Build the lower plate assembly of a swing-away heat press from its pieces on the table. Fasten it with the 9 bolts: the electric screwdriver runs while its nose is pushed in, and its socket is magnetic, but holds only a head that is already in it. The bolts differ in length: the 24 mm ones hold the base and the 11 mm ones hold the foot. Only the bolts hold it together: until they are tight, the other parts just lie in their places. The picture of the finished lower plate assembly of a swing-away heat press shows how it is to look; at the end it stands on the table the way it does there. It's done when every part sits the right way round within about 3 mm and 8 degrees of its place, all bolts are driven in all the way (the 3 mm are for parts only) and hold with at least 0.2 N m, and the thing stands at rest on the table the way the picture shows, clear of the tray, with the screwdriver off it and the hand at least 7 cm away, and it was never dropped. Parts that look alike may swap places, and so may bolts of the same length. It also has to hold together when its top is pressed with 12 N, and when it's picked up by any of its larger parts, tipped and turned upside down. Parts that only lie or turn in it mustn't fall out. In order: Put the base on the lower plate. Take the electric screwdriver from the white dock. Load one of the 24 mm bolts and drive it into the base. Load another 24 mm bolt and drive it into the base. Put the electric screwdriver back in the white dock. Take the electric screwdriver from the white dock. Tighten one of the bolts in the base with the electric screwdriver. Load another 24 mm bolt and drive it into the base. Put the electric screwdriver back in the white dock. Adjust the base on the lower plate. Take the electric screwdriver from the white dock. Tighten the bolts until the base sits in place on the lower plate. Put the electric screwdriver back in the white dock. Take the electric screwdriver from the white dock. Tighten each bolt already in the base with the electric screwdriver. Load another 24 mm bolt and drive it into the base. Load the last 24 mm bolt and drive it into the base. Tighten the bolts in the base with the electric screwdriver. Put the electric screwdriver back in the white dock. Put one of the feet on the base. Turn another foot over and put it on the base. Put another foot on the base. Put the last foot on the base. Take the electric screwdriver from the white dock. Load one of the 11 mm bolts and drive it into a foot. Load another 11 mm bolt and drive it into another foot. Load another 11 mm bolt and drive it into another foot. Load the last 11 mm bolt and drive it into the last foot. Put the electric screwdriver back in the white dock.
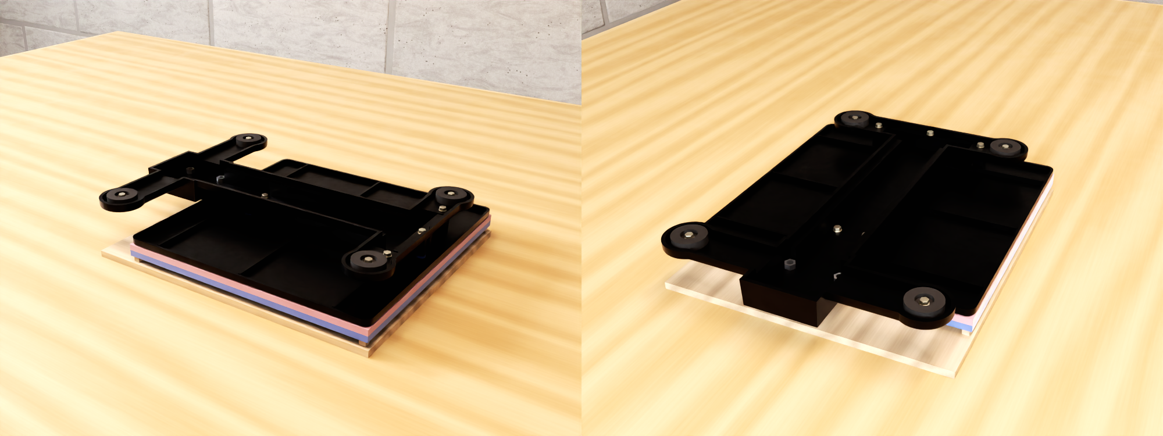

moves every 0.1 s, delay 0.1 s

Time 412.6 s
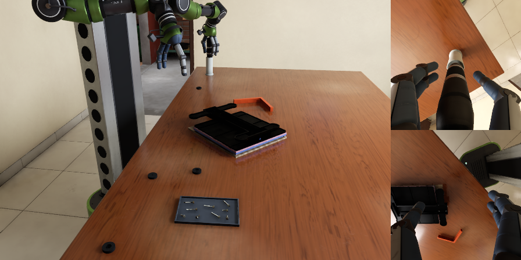C525 R476572538500600500437500577120t500431645i512568647m488568647e380518532 L515595712500600500443500582066t500542645i512459647m488459647e475523630

L499503499
L499503499
L500503500
L500504500
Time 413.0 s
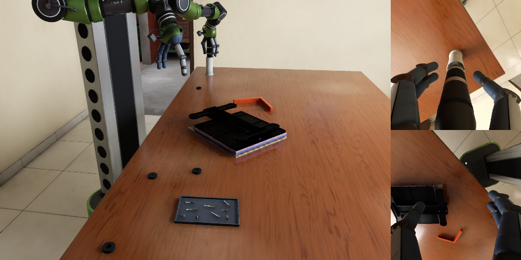C525 R476572538500600500437500577120t500431645i512568647m488568647e380518532 L515596712500600500443500582066t500542645i512459647m488459647e475523630

L500504500
L499504500
L499504500
L499499500
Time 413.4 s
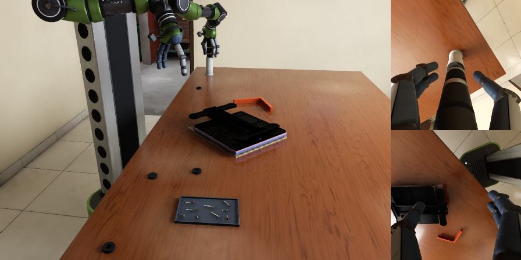C525 R476572538500600500437500577120t500431645i512568647m488568647e380518532 L516597712500600500443500582066t500542645i512459647m488459647e475523630

hold
hold
hold
hold
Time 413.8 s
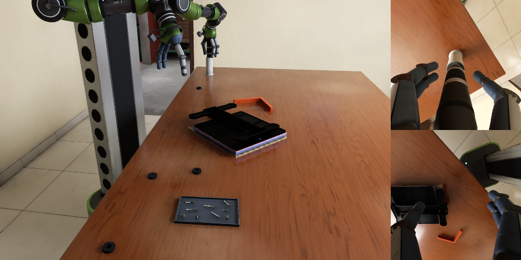C525 R476572538500600500437500577120t500431645i512568647m488568647e380518532 L515597712500600500443500582066t500542645i512459647m488459647e475523630

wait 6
Lt500495500i500505500m500505500
Lt500488500i500512500m500512500
Lt500495500i500505500m500505500
Lt500495500i500505500m500505500
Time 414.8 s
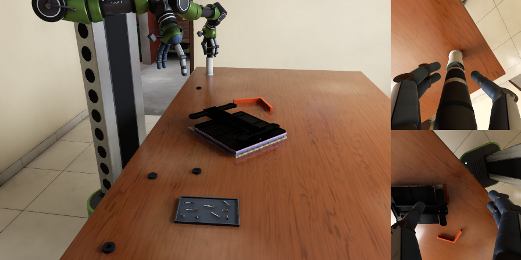C525 R476572538500600500437500577120t500431645i512568647m488568647e380518532 L515597712500600500443500582052t500535645i512466647m488466647e475523630

Lt500495500i500505500m500505500
Lt500495500
Lt500495500i500505500m500505500
Lt500495500i500505500m500505500
